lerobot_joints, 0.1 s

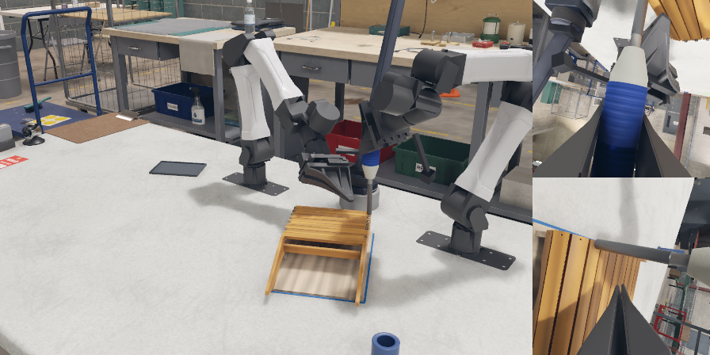R joints 76 -13 146 -10 111 93, 172 75 104, 53 68 -51, 17 50 85, 3. L joints 28 -31 117 74 31 -66, 155 108 217, -25 -84 -48, 96 -27 -2, 37. Camera 1150 657 618, -71 -59 -38, -64 77 -2
{"right_j1.pos": 76.1, "right_j2.pos": -12.7, "right_j3.pos": 146.1, "right_j4.pos": -10.4, "right_j5.pos": 110.6, "right_j6.pos": 92.8, "right_grip.pos": 3, "left_j1.pos": 27.7, "left_j2.pos": -31.1, "left_j3.pos": 117.2, "left_j4.pos": 74.3, "left_j5.pos": 30.9, "left_j6.pos": -65.9, "left_grip.pos": 50}

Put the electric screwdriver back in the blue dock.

{"right_j1.pos": 76.1, "right_j2.pos": -12.7, "right_j3.pos": 146.1, "right_j4.pos": -10.4, "right_j5.pos": 110.6, "right_j6.pos": 92.8, "right_grip.pos": 3, "left_j1.pos": 27.7, "left_j2.pos": -31.1, "left_j3.pos": 117.2, "left_j4.pos": 74.3, "left_j5.pos": 30.9, "left_j6.pos": -65.9, "left_grip.pos": 36}
